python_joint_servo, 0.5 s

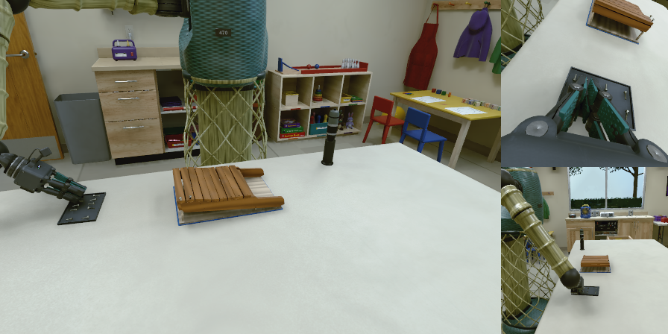R joints 95 53 26 77 2 -60 -142, 651 -446 34, -11 78 -62, 99 16 2, 6. Torso joints 785. Base. Camera 1463 4 517, -89 8 -45, 8 100 2
arm.servo_j([1.652, 0.932, 0.459, 1.339, 0.035, -1.040, -2.470])
arm.gripper.move(0.006)
torso.move(0.785)
base.move(0.000, 0.000, 0.000)

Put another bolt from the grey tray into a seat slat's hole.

arm.servo_j([1.765, 0.948, 0.392, 1.425, 0.030, -1.008, -2.367])
arm.gripper.move(0.000)
torso.move(0.780)
base.move(0.000, 0.000, 0.001)
